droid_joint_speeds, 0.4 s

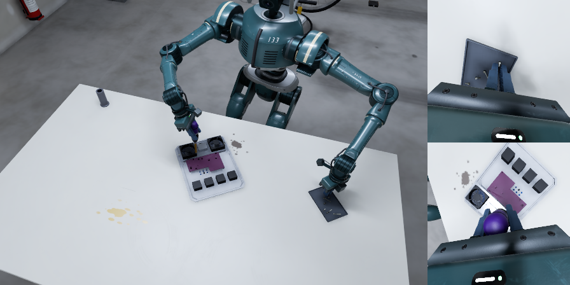R joints 78 20 -74 69 -84 85 118, 540 -35 172, -13 39 -91, 95 31 0, 32. L joints 62 82 -89 87 -93 63 -112, 374 531 15, 0 0 -100, -89 46 0, 6. Torso joints 376. Base. Camera 1160 493 1136, -51 -36 -78, -58 82 0

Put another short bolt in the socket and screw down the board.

[-0.02, -0.01, -0.01, 0.00, -0.01, -0.02, 0.00, 1.00, 0.00, -0.01, 0.00, -0.01, 0.01, 0.01, -0.01, 1.00, 0.000, 0.000, 0.000, 0.000]
